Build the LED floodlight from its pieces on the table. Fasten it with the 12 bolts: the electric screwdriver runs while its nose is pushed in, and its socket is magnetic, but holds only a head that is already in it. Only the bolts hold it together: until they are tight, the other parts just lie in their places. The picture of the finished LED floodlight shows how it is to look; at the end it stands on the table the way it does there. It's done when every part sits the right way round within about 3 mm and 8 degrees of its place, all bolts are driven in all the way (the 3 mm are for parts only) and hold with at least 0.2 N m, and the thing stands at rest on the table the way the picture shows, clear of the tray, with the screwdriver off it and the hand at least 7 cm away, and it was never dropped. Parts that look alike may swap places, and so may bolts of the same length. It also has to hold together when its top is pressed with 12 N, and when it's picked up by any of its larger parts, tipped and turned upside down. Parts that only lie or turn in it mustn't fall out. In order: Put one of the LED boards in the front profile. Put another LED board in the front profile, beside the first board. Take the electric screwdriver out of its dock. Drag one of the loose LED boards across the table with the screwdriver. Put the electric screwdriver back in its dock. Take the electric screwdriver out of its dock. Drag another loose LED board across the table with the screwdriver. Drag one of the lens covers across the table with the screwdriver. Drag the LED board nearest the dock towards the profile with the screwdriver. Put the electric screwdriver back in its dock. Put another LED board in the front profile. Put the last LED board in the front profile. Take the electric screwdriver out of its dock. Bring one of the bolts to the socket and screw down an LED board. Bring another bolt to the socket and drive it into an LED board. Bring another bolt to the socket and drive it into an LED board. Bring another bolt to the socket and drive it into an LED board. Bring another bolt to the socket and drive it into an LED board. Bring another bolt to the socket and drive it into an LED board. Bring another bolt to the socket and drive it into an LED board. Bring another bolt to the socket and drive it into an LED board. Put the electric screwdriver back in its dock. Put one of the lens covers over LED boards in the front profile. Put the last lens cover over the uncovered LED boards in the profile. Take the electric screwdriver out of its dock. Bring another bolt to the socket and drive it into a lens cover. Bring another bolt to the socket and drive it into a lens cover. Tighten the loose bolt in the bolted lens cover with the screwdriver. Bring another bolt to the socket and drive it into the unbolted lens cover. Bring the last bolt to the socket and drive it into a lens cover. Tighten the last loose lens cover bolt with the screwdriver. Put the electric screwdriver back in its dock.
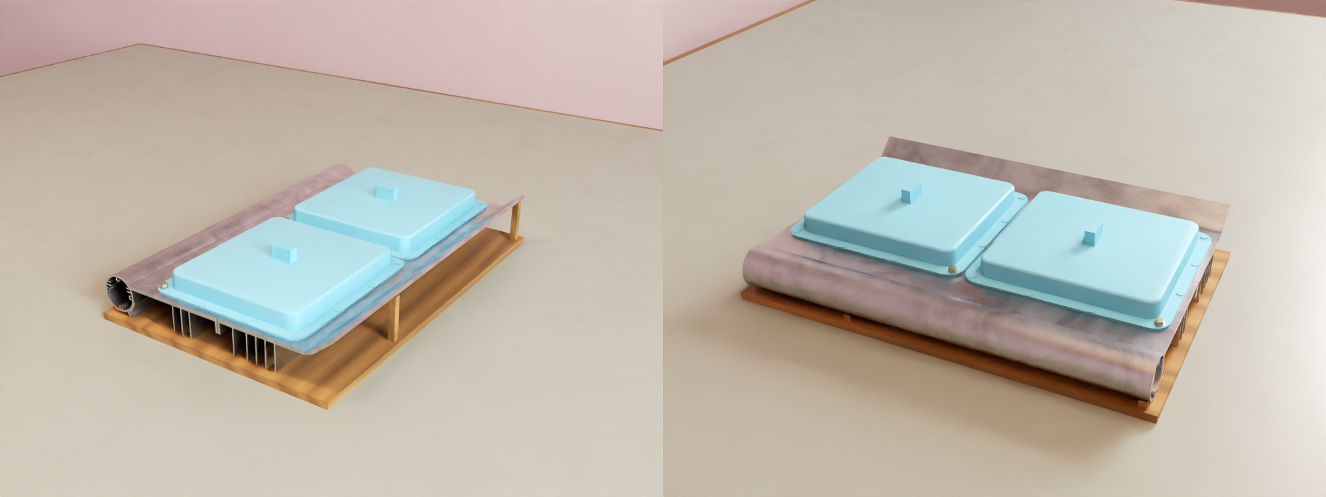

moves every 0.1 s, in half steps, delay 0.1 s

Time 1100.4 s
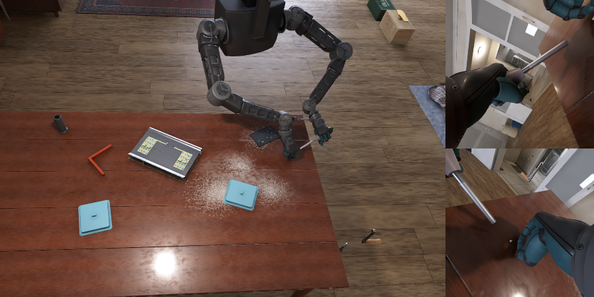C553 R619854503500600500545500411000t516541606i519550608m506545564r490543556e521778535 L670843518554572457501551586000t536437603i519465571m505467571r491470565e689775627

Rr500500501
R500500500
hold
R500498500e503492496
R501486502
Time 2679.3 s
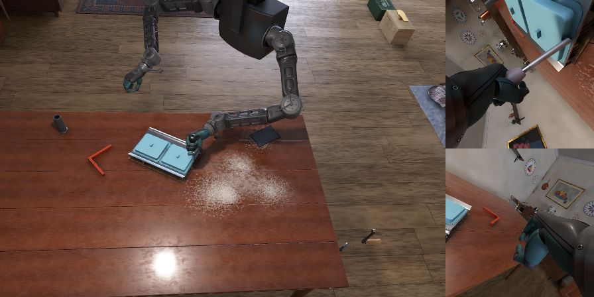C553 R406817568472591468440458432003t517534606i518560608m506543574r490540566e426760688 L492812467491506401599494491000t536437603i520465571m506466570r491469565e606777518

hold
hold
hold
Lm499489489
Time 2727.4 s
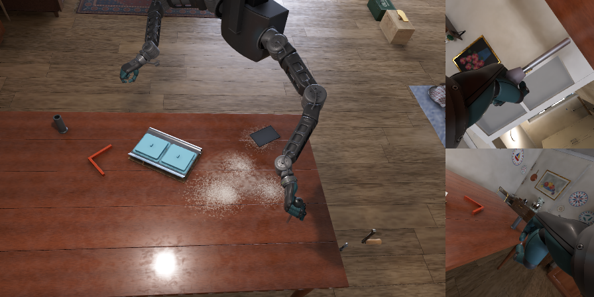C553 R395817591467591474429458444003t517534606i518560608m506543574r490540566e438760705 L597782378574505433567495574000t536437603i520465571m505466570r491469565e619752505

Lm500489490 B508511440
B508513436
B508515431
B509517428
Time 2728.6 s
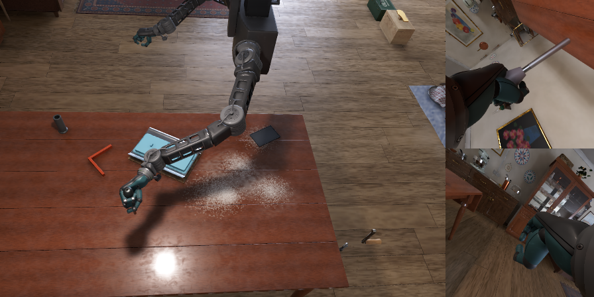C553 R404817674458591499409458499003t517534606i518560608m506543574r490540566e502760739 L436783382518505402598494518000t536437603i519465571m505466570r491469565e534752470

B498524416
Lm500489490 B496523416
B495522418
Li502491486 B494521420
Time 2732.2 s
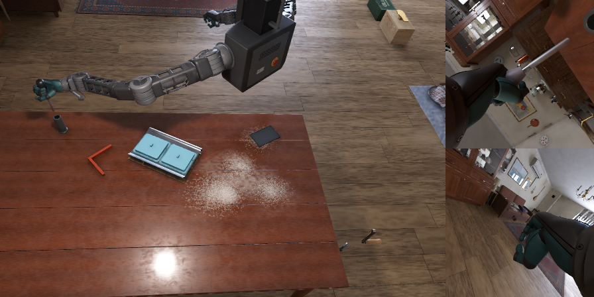C553 R502817737471591530438458566003t517534606i518560608m506543574r490540566e620760707 L310786515441505419580495441000t536437603i519465571m505467570r491469565e438753507

L498540501
L497526499
hold
hold
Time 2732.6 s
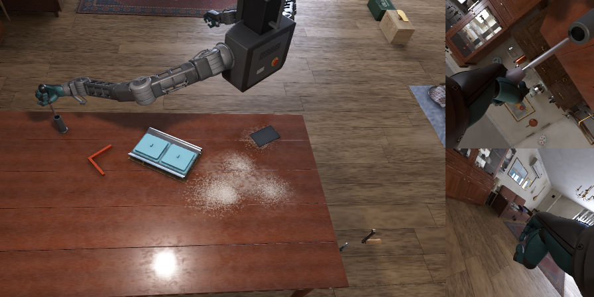C553 R502817737471591530438458566003t517534606i518560608m506543574r490540566e620760707 L310791515441505419580495441000t536437603i519465571m506466570r491469565e437756509

L500498500
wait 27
Li502491487
hold
hold
hold
hold
L499504498
L501516497504500498500
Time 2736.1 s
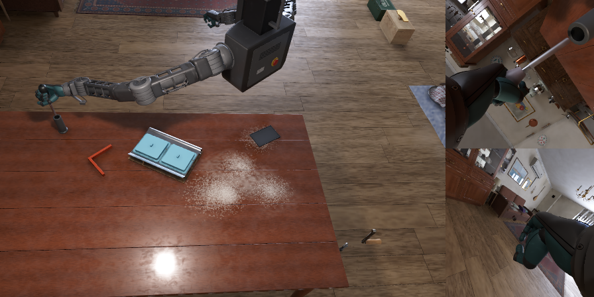C553 R502817737471591530438458566003t517534606i518560608m506543574r490540566e620760707 L310792515441505419581495441000t536437603i520465571m506466570r491469565e437756509

L502524499m499489491
L502524499i501491486
L500524500
L500528500
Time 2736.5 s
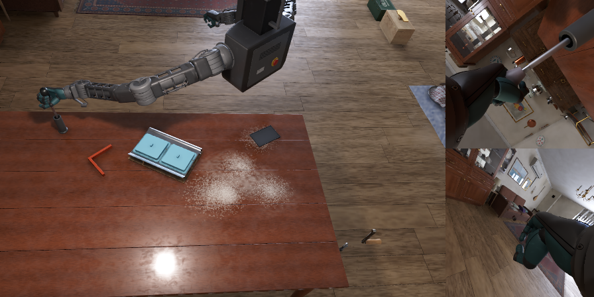C553 R502817737471591530438458566003t517534606i518560608m506543574r490540566e620760707 L310797515441506419581495441000t536437603i520465571m505466570r491469565e437758511

L499536503
L498542501
L498546501
L500550500
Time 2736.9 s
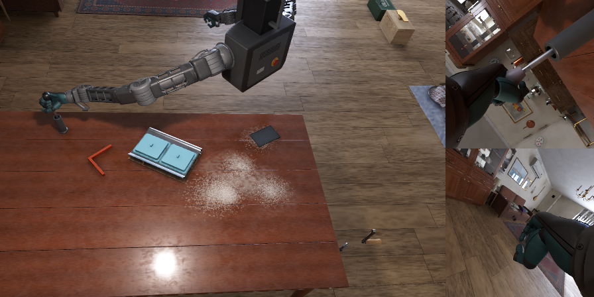C553 R502817737471591531438458566003t517534606i518560608m506543574r490540566e620760707 L310805515441506419580495441000t536437603i520465571m505466570r491469565e437761514

L501550502
L501546502m500489490
L499538498
L499520498
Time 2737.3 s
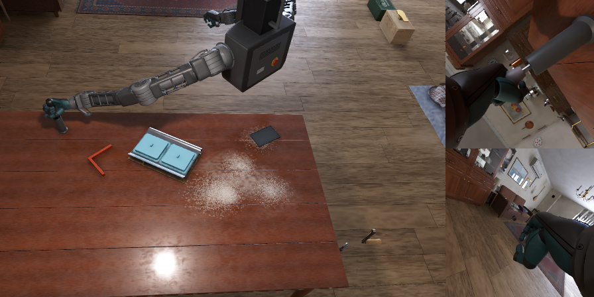C553 R502817737471591531438458566003t517534606i518560608m506543574r490540566e620760707 L310816515441506419580495441000t536437603i520465571m505466570r491469565e436769521

hold
hold
hold
hold
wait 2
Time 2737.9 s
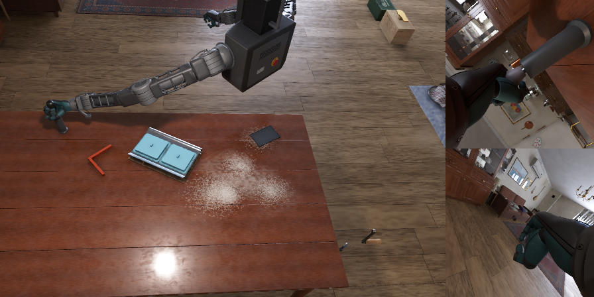C553 R502817737471591530438458566003t517534606i518560608m506543574r490540566e620760707 L310817515441506419580495441000t536437603i520465571m505466570r491469565e436769521

L499500498m500489491
L499504498r499490487
L500506500
L499504503
L498504501
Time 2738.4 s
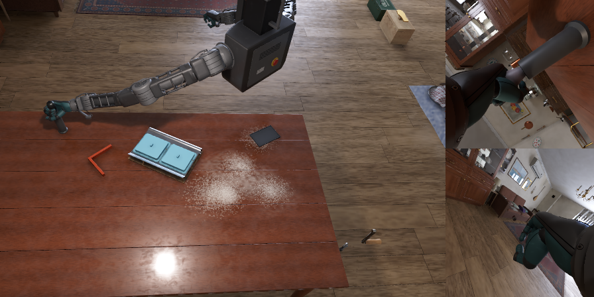C553 R502817737471591530438458566003t517534606i518560608m506543574r490540566e620760707 L310818515441506419580495441000t536437603i520465571m505466570r491469565e436769522

L497504499
L499506498
L500506500
L498506501
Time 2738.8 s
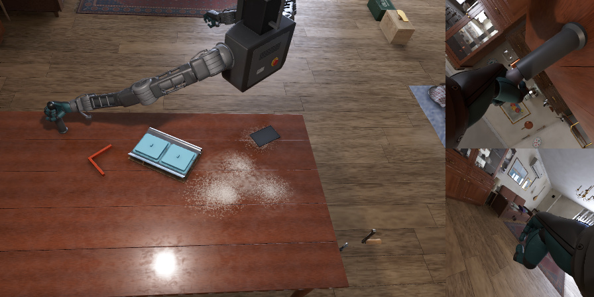C553 R502817737471591530438458566003t517534606i518560608m506543574r490540566e620760707 L310819515441506419580495441000t536437603i520465571m505466570r491469565e436770523

L498506501
L497506499
L500498500500500500500
L500498500
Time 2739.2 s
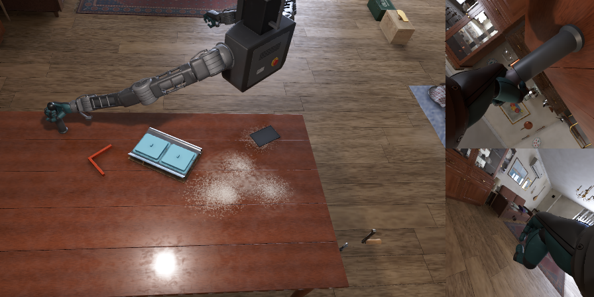C553 R502817737471591530438458566003t517534606i518560608m506543574r490540566e620760707 L310820515441506420580495441000t536437603i519465571m505466570r491469565e436771525

hold
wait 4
R500500500 L500498500
Li501495495m500496496r500496496
Lt499503505i501499504m500496499
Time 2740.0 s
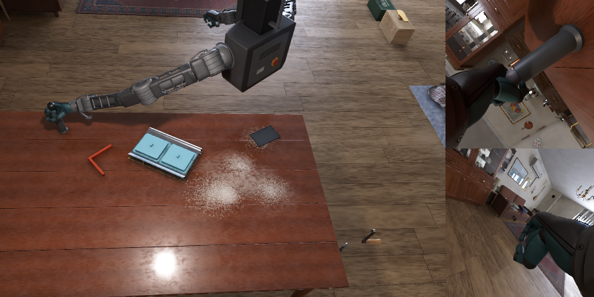C553 R502817737471591530438458566003t517534606i518560608m506543574r490540566e620760707 L310820515441505419580495441000t536437603i520465571m505466570r491469565e436771524

Lt496522518i501493532m500493517r499497506
Lt489549523i502466552m499468546r498484537
Lt484558515i503433544m499437550r497449553
Lt487547503i502442518m499444531r496430541
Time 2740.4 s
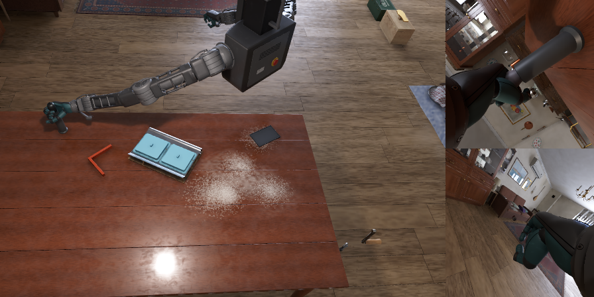C553 R502817737471591530438458566003t517534606i518560608m506543574r490540566e620760707 L310820515441506419580495441011t529472626i521445620m505449608r489462594e436771524

Lt489528496i499467498m500461507r499443514
Lt494514496i498489497m500483499
Lt496507498m500491499r501491498
hold
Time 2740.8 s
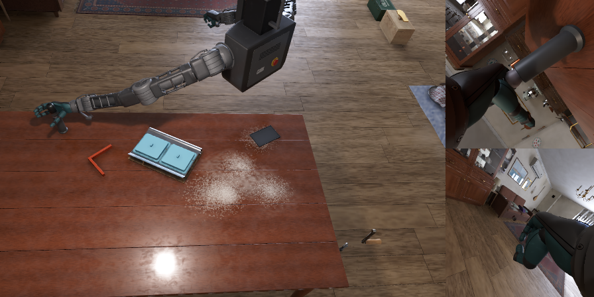C553 R502817737471591530438458566003t517534606i518560608m506543574r490540566e620760707 L310820515441506419580495441096t516510623i521397625m504396626r488395622e436771524

hold
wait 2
L503500501t500499500i500499500m500501500r500501500
L509498509
L518498517t500501500i500499500m499500500r500499500
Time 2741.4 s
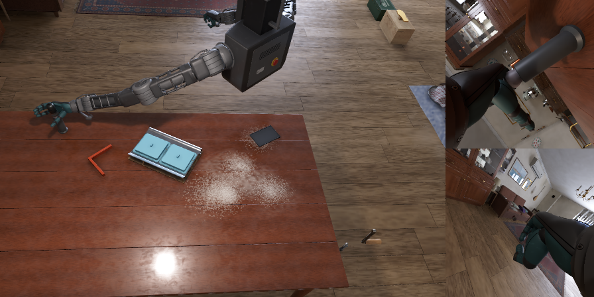C553 R502817737471591530438458566003t517534606i518560608m506543574r490540566e620760707 L311820515441506419581495441096t515512623i521395625m504394625r488394621e437770522

L523500526502500499500t500501500m500499500r500499500
L529498537
L540496553
L551496568
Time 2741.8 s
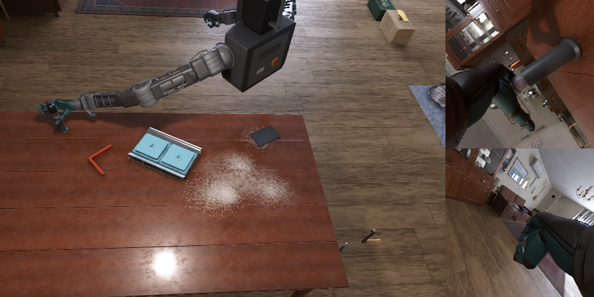C553 R502817737471591530438458566003t517534606i518560608m506543574r490540566e620760707 L316819522441507419580495441096t515513623i521396625m504394625r488393621e438768516

L557494576
L552484572
L539462552
L523440533
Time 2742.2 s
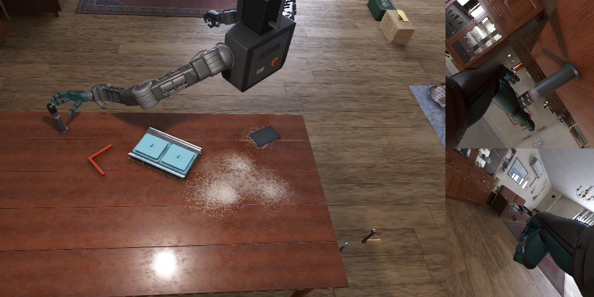C553 R502817737471591530438458566003t517534606i518560608m506543574r490540566e620760707 L328817537441507420580495441096t515512623i521396625m504394625r488393621e438765512

L511424524
L510430531500504500500t500499500m500501500r500501500
L519456556499510498500
L530478577499514498500t500496501i500501500m500503500r500502500
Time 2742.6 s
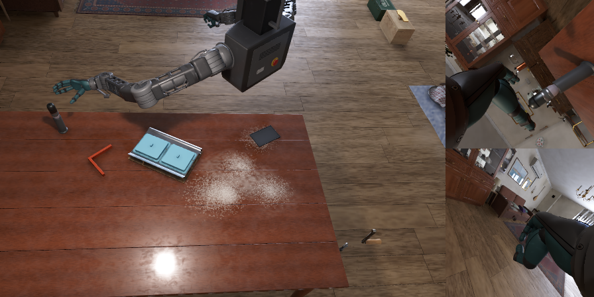C553 R502817737471591530438458566003t517534606i518560608m506543574r490540566e620760707 L331802544439507421579495439096t515512623i521396625m504394625r488394621e439760509

L537488589499514498500t500499500i501500500m500502500e493498513
L538486586499514498500t500498501i500501500m500503500r500503500
L539482584499516498500
L542480582500516500500t500496501m499500500r500504500
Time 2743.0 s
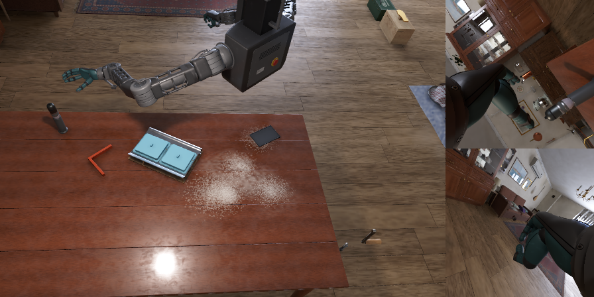C553 R502817737471591530438458566003t517534606i518560608m506543574r490540566e620760707 L338800561432507427573493432096t515510624i521400626m504396625r488396621e437760511

L545478583500516500500t500487502i501500500m500502500
L546476584500514500500t500477502i500505501m500505500r500503500
L548470581500514500500t501466500i500513502m500510501r500502500
L553466576501516502500t501472498i499513501m500509500r500503500
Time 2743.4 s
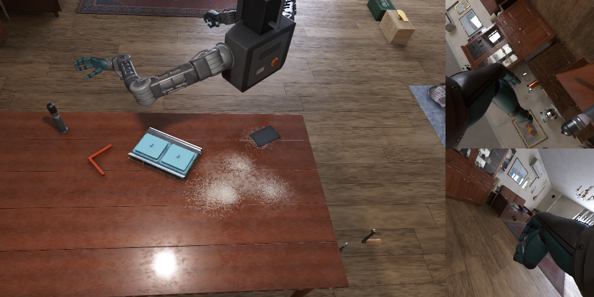C553 R502817737471591530438458566003t517534606i518560608m506543574r490540566e620760707 L348794581423508436563493423071t515491626i521408628m504401625r488400621e436761515

L556464570501516502500t501476495i500512499m500510500r500503500
L559462566501516502500t501488496i500506497m500510499
L560458565502516504500t500507500i500497497m500504499r500502500e493496513
L561454562500514504500t499517502i501497498m500507500r499513501
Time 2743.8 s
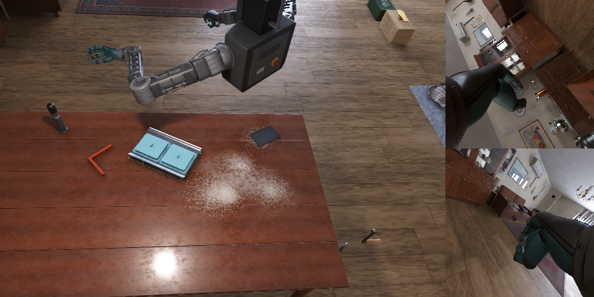C553 R502817737471591530438458566003t517534606i518560608m506543574r490540566e620760707 L360786597416507446553494416029t517463622i520425627m504414625r488404621e435761517

L565452558500514504500t498532502i501485499m500494501r499504500
L567450552502514504500t499518501i500495499m500500501r500508500
L567450548503516505500t499516500i500490499m500493500r500496500
L567448543501516506500
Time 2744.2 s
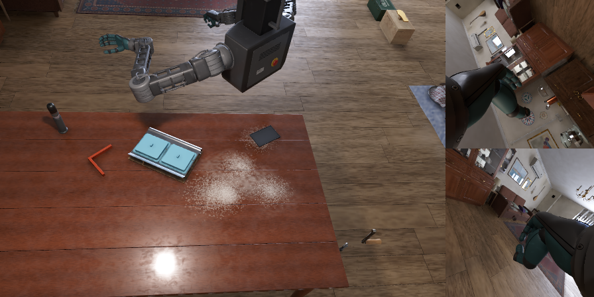C553 R502817737471591530438458566003t517534606i518560608m506543574r490540566e620760707 L374776609410505456544497410063t515491625i521414626m504413626r487412622e434761519

L568448538501514506500
L563452532503512505500
L549462523503510505500e497492511
L533474514
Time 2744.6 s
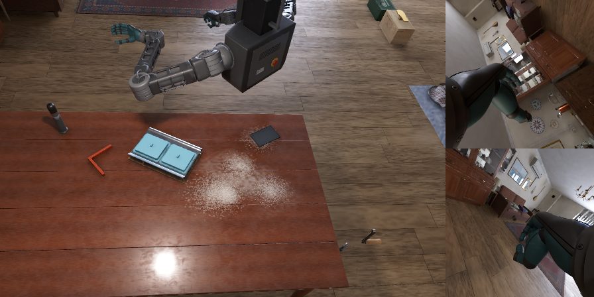C553 R502817737471591530438458566003t517534606i518560608m506543574r490540566e620760707 L387766617406502465535499406074t514498625i521408625m504409625r487408622e434761521

L515488508501502502500
L504498503
hold
hold
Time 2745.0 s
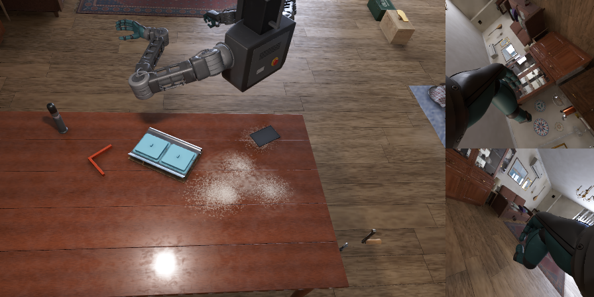C553 R502817737471591530438458566003t517534606i518560608m506543574r490540566e620760707 L391763619405501467533501405074t514498625i521408625m504409625r487408622e433760522

L500500500
hold
hold
hold
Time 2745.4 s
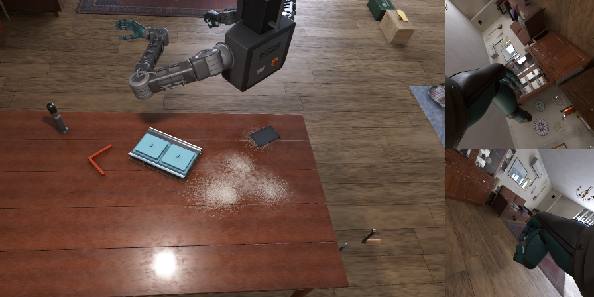C553 R502817737471591530438458566003t517534606i518560608m506543574r490540566e620760707 L391762619405501467533501405074t514498625i521408625m504409625r487408622e433760522

hold
hold
hold
hold
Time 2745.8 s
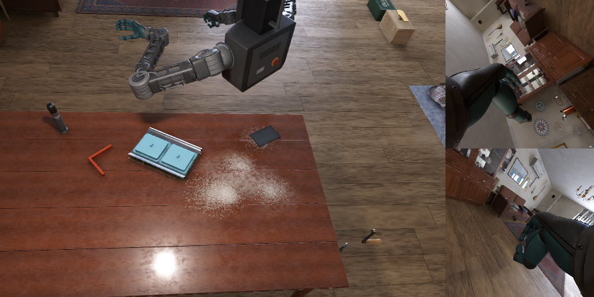C553 R502817737471591530438458566003t517534606i518560608m506543574r490540566e620760707 L391762619405501467533501405074t514498625i521408625m504409625r487408622e433760522

done
